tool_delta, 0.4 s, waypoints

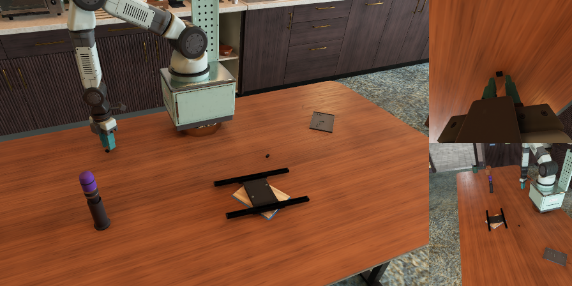R -418 718 964, 0 100 0, -83 0 56, 23. Camera 1505, 0 59 80, 100 1 0

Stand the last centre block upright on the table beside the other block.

R500500516
